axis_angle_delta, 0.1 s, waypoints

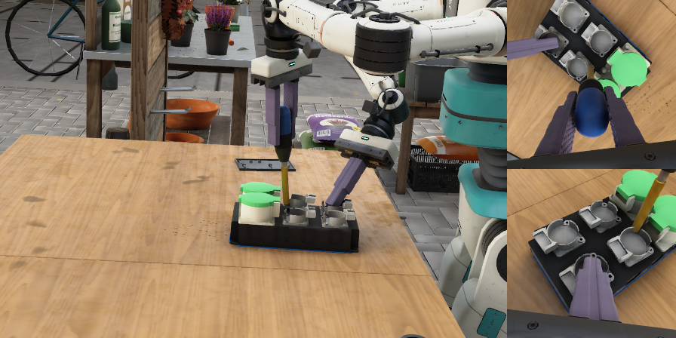R 348 118 827, 42 57 -70, 80 -60 0, 0. L 462 156 969, -4 -14 -99, 58 80 -14, 36. Base. Camera 337 1789 1363, 10 -96 -27, -99 -12 6

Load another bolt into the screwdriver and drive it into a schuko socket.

right position: -0.3 -0.5 -1.8; rotation: -0.78 0.61 0.09 1.5
left position: 0.0 -0.1 -0.1; rotation: -0.65 0.76 0.01 1.2; gripper: 2.6
base: 0.0 0.0 0.0
